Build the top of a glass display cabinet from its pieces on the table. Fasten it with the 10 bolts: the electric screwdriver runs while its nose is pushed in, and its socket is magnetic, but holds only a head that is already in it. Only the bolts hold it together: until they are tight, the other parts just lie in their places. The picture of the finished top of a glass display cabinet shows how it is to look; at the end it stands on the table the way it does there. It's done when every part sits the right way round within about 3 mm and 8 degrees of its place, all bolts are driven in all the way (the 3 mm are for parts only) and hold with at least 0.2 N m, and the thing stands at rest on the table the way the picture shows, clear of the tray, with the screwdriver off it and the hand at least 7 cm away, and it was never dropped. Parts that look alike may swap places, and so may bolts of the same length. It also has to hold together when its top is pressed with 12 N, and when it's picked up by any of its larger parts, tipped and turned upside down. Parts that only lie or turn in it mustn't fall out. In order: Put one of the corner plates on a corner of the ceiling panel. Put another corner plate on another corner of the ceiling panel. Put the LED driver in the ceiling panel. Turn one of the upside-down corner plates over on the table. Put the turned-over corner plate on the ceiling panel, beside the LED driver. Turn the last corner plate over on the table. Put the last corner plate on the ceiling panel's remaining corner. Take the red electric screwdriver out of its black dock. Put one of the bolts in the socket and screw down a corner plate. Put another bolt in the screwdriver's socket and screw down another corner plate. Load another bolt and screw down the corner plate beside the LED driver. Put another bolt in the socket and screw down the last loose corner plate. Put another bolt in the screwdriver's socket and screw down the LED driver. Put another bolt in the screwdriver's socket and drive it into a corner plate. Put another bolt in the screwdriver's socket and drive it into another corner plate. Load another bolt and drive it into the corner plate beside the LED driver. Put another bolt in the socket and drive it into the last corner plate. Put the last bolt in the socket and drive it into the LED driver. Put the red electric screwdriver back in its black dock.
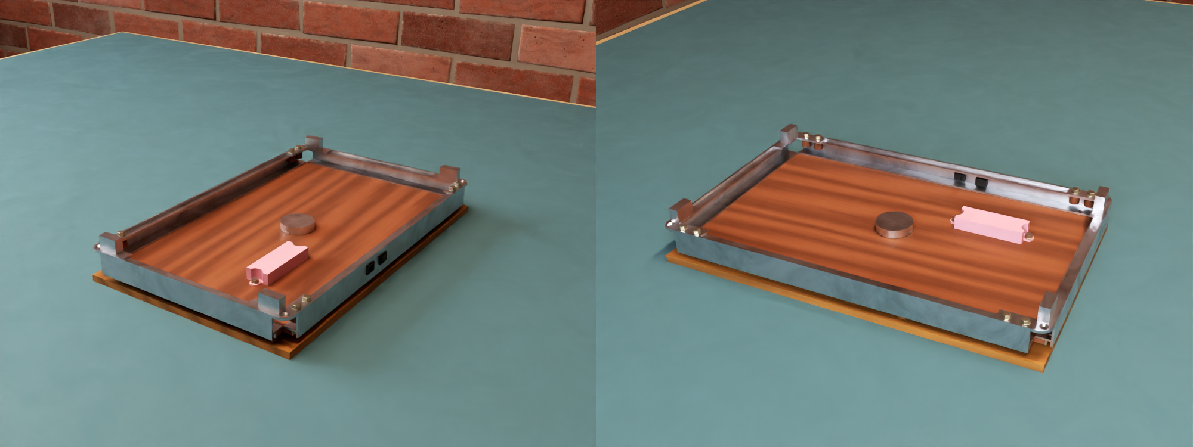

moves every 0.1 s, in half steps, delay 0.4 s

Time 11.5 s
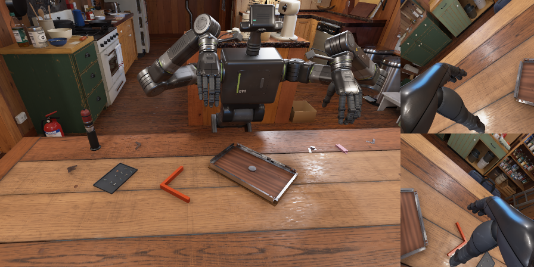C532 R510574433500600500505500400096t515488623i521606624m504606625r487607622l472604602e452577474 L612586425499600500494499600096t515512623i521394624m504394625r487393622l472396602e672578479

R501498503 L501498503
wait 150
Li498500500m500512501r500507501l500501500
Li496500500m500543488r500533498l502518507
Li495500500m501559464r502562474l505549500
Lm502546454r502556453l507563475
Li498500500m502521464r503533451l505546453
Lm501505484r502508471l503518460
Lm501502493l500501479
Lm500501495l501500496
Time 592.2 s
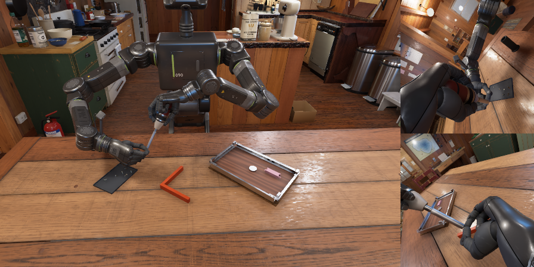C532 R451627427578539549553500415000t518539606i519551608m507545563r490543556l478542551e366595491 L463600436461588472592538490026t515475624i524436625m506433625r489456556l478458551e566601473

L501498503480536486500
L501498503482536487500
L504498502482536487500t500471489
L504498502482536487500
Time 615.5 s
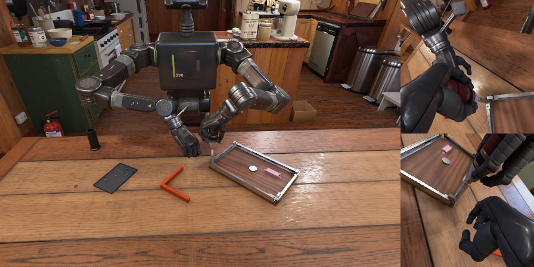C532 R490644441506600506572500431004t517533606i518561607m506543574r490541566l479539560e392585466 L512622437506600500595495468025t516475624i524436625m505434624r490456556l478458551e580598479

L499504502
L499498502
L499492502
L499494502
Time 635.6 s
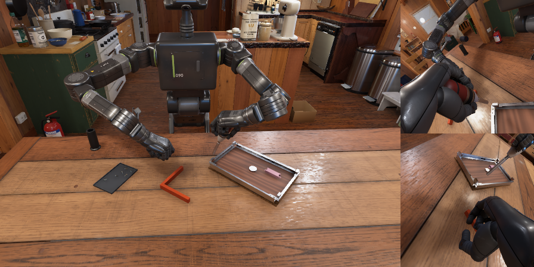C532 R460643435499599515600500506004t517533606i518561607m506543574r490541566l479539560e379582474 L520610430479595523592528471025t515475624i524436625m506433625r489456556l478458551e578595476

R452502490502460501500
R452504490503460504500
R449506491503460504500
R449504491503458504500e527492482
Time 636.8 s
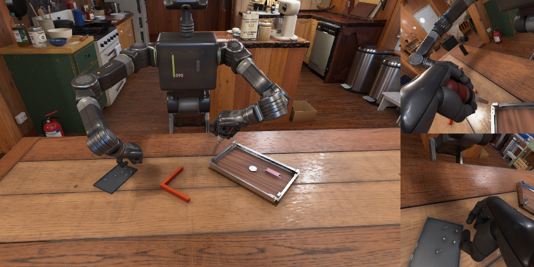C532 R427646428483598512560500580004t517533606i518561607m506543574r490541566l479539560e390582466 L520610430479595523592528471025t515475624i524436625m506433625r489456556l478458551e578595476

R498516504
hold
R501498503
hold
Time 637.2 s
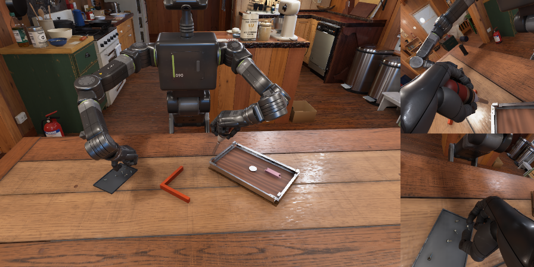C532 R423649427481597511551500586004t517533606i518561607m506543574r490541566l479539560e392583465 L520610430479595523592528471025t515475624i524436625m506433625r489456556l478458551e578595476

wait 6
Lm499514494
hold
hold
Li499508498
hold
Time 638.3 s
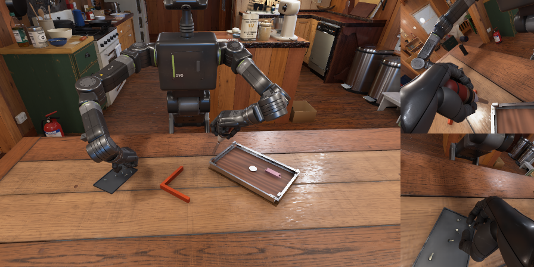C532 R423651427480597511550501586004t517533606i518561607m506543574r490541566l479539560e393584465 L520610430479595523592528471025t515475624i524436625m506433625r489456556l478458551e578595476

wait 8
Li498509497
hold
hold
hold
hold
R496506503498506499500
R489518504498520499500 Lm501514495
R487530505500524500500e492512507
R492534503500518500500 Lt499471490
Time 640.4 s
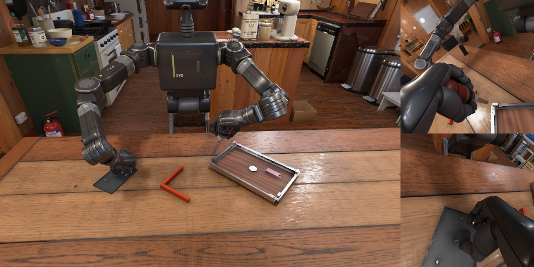C532 R421655428481597513560501580004t517533606i518561607m506543574r490541566l479539560e391585467 L520610430479595523592528471025t515475624i524436625m507433625r489456556l478458551e578595476

hold
hold
R498502504
R497506505
R497510505
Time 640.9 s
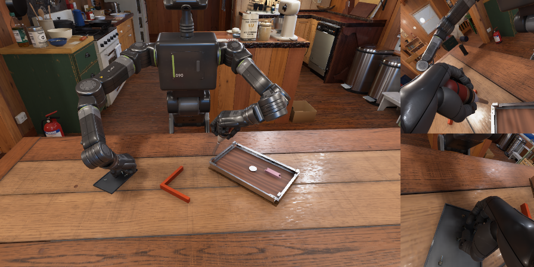C532 R421658428482597514562501578004t517533606i518561607m506543574r490541566l479539560e391587467 L520610430479595523592528471026t514475624i524436625m507433625r489456556l478458551e578595476

R499510502
R501510503 Lt501471489
R501510503t500499501
Ri499501501
R499506502t500501502i499500502
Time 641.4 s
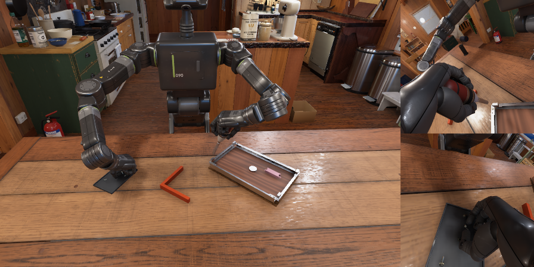C532 R421659428482597514562501578004t517533606i518561607m506543574r490541566l479539560e391588467 L520610430479595523592528471026t514475624i524436625m507433625r489456556l478458551e578595476

R498504504t500504501i500497501
hold
Ri501496501
R498504504i500496501
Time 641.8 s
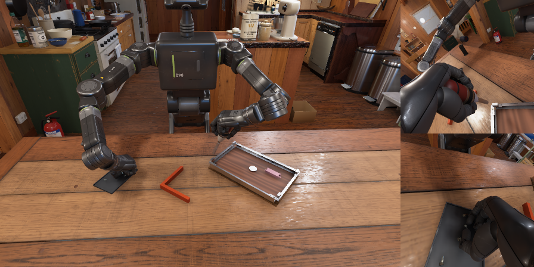C532 R421659428482597513562501578003t518534605i519560606m506543574r490541566l479539560e392588467 L520610430479595523592528471025t514475624i524436625m507433625r489456556l478458551e578595476

Rt499501501i500496501
Rt499501501i500496501
Rt499502501i500496501
Rt500503500i500497500
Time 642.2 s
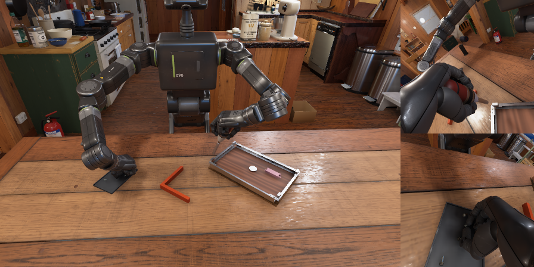C532 R421659428482597513562501578000t518537606i519557607m506543574r490541566l479539560e392588467 L520610430479595524592528471025t514475624i524436625m507433625r489456556l478458551e578595476

hold
Rt501504497i501495497m500500499r500500499l500500499
Rt501510494i502490493m500500497r500500497l500500497
R501504503t502515490i503485489
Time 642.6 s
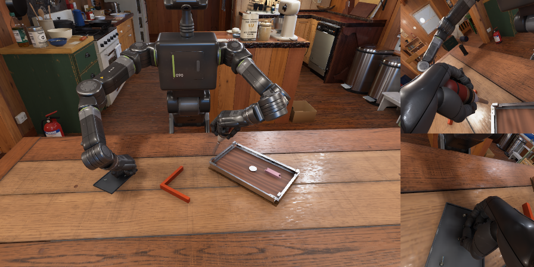C532 R421659428482597514562501578000t517539606i519552608m506543574r490541566l479539560e392588467 L520610430479595523592528471025t514475624i524436625m507433625r489456556l478458551e578595476

R500502504i503485490m500500497r500500497l501500497
R500498504m500500497r500500497l501501497
R498492504m500500497
R499484502m500500497r500500497l500500498 Lt502471489
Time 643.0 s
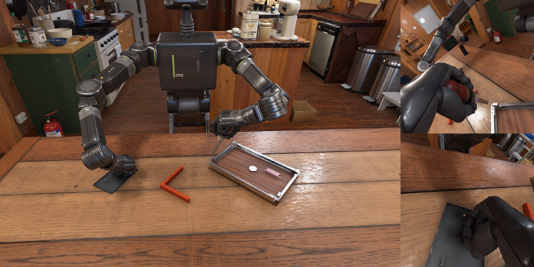C532 R421659428482597514562501578000t518540605i519552607m506543573r490541565l479539559e392588467 L520610430479595523592528471025t514475624i524436625m507433625r489456556l478458551e578595476

R499474502m500500497r500500497l500500498
R501468503m500500497l500500498
R501464503m500500497r500501497l500501498
R501470503m500500497
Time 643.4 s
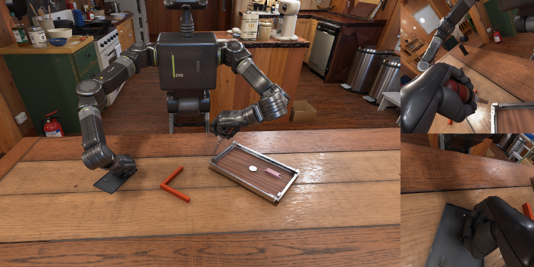C532 R421659428482597514562501578000t518540606i519552608m506543569r490541561l480540555e391588467 L520610430479595523592528471025t514475624i524436625m507433625r489456556l478458551e578595476

Rm500501498l500501499
R499494502r499501499l500501499
Rm500501499r499501499
Rl500501499 Li499508498
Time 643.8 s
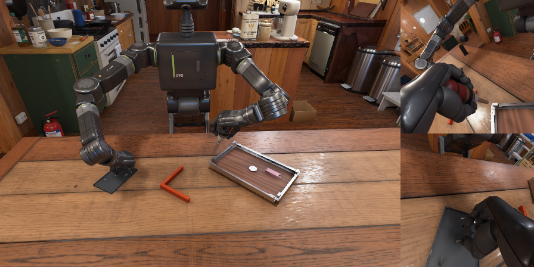C532 R421654428482597513562501578000t518540606i519552608m506544565r491541558l479540553e389585467 L520610430479595523592528471025t515475624i524436625m507433625r489456556l478458551e578595476

Rr500501499 Lm499515494
hold
hold
hold
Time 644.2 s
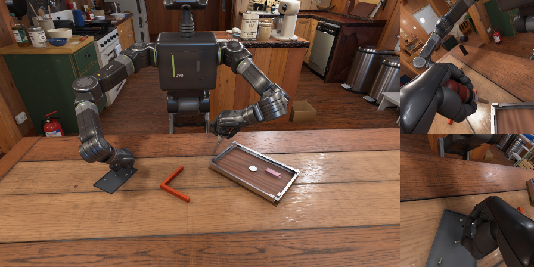C532 R421652428482597514562501578000t518540606i519552608m506545563r490542557l478541551e389585467 L520610430479595523592528471025t515475624i524436625m507433625r489456556l478458551e578595476

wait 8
R501496503
R500486504500508500500
R498474504500518500500
R499466502500530500500
R504466500500536500500
R510472498500540500500e479488512
R514480498502540501500
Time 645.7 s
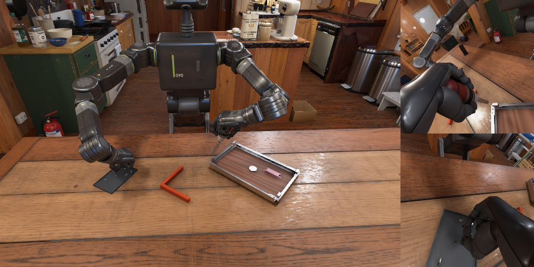C532 R421651428482597514563501577000t518540606i519552608m506545563r490543556l478542551e388585468 L520610430479595523592528471025t515475624i524436625m506433625r489456556l478458551e578595476

R516486499503540499500i503485489
R515490501503542499500
R515490501502542501500
R517488502502540501500
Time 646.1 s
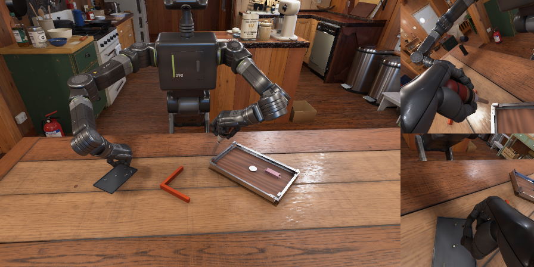C532 R422645428486597518581501558000t518540606i519552608m506545563r490543556l478542551e382582471 L520610430479595523592528471025t515475624i524436625m506433625r489456556l478458551e578595476

R517488502502540501500
R515488501503540499500e475492519
R515488501503540499500
R515488501503540499500
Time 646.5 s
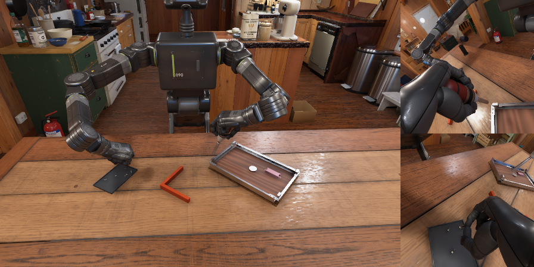C532 R425643428491597523593500536000t518540606i519551608m506545563r490543556l478542551e379582474 L520610430479595524592528471025t515475624i524436625m506433625r489456556l478458551e578595476

R513488500503540499500 Li498509497
R515488501504540500500
R513488500508538497500
R513490500512538494500
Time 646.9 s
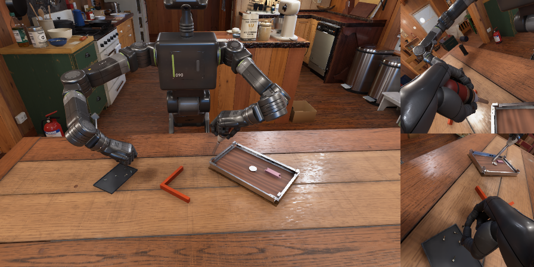C532 R428641428498596526600500510000t518540606i519551608m506545563r490543556l478542551e374581478 L520610430479595524592528471025t515475624i524436625m506433625r489456556l478458551e578595476

R513490500513536491500
R513490500514536489500t503515491 L499494502
R512488499514536489500e487498514 L492482503499496502500
R512490499516536490500 L480470506498490504500
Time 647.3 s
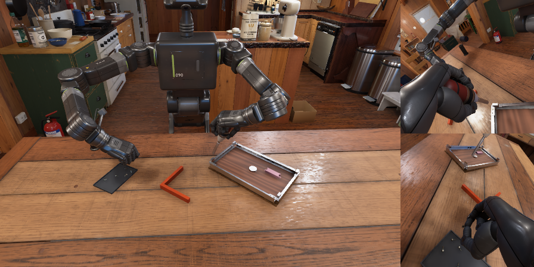C532 R431639427506595529598500483000t518540606i519551608m506545563r490543556l478542551e369580482 L520610430479595523592528471025t515475624i524436625m506433625r489456556l478458551e578595476

R512488499517536488500 L460466510497478507500
R513488500517534488500 L442470514496468509500
R513490502514534489500 L432470516496464509500t501471490
R513490502514536489500 L430468517495462511500
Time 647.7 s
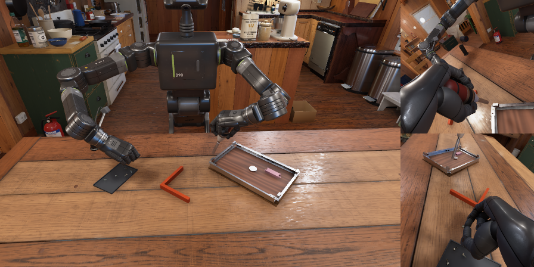C532 R434638427520591535591496458000t518540606i519551608m506545563r490543556l478542551e367581485 L520610430478595523592528472025t515475624i524436625m506433625r489456556l478458551e578595476

R513490502516536490500 L428470516493462510500
R513490502517536488500 L425470517493460510500
R516490503518530486500 L424468515493462510500
R517488502517526484500e494498508 L422466514493462510500
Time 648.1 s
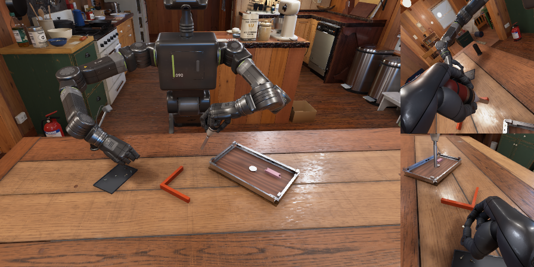C532 R437636427536585539578496437000t518540606i519551608m506545563r490543556l478542551e364581488 L509604431470594516594532488025t515475624i524436625m506433625r489456556l478458551e580598478

R523486498518516477500 L422466514491462509500
R526484497519510474500 L423466516489462508500i499508498
R529484499521504470500 L425468517489462508500
R531484499519502469500 L429470515491464509500
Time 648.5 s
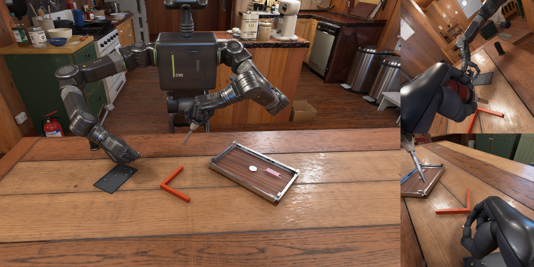C532 R440634427553575538559499419000t518540606i519551608m506545563r490543556l478542551e361581493 L491597434461592501591538514025t515475624i524436625m506433625r489456556l478458551e580602480

R529486500518500471500e517542493 L438480510492472507500t500471489
R526490501515500474500 L452494503493480505500
R520492501512500479500e516540499 L466512497496488503500
R515490501510500485500 L478520494
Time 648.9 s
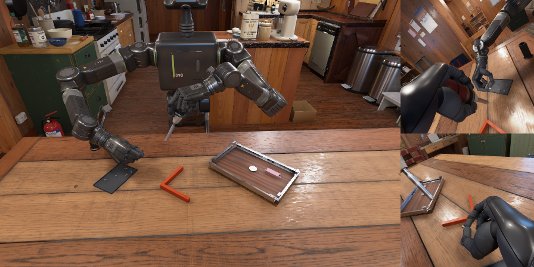C532 R445631426567561542554500416000t518540606i519551608m506545563r490543556l478542551e362584491 L478592435458590488584543532025t515475624i524436625m506433625r489456556l478458551e576602478

R508492502506500492500 L491514496
hold
R502498501
hold
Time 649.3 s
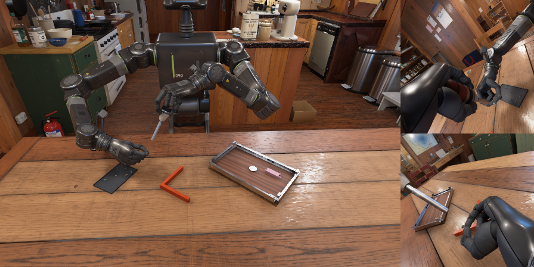C532 R451628426576543548553500415000t518540606i519551608m506545563r490543556l478542551e366591490 L467591435458588478577548543025t515475624i524436625m506433625r490456556l478458551e569604475

hold
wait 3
Ri503485488
hold
hold
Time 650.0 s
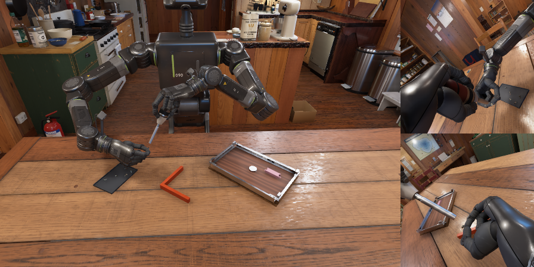C532 R451628426578539549553500415000t518540606i519551608m506545563r490543556l478542551e367593490 L465594435458588477576548543025t515475624i524436625m506433625r490456556l478458551e568605476

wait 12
L501500503
L498508504
L496518505
L495522506t501471489
L496518505
R501496503 L497508505
L501500503
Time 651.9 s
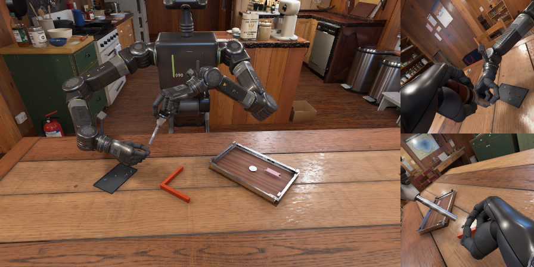C532 R451628426578539549553500415000t518540606i519551608m506545563r490543556l478542551e367593490 L465595435458588477577548543025t515475624i524436625m506433625r490456556l478458551e568606476

hold
hold
hold
hold
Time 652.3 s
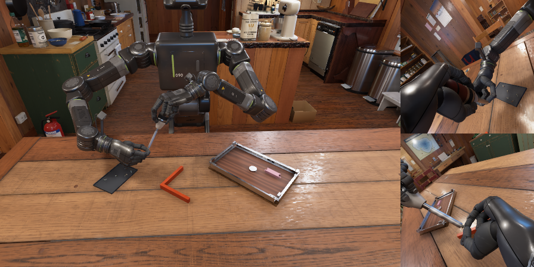C532 R451628426578539549553500415000t518540606i519551608m506545563r490543556l478542551e367593490 L464599435458588477576548543025t515475624i524436625m506433625r490456556l478458551e567608477

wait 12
Li498509497
hold
hold
hold
L499498502
L499500502
L500502500
L500502500
R504496502 L499502502
L498500504m499514494
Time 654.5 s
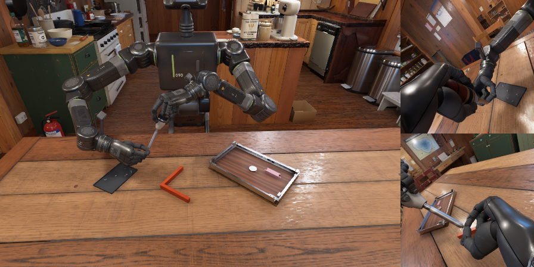C532 R451627426578539549553500415000t518540606i519551608m506545563r490543556l478542551e366593490 L464599435458588477576548543025t515475624i524436625m506433625r490456556l478458551e567608477

L499498502
L500496500t500471490
L501498498i498508498
L504500497
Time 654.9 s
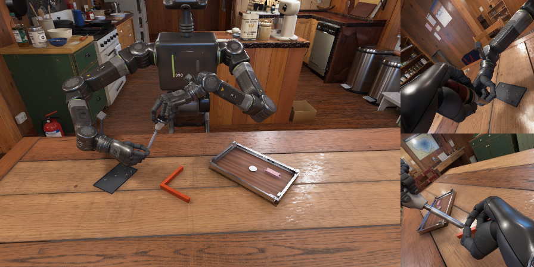C532 R451628426578539549553500415000t518540606i519551608m506545563r490543556l478542551e366593490 L463600435458588477576548543025t515475624i524436625m506433625r490456556l478458551e567609477

L504500500
L507500503i499509497
hold
L502500505
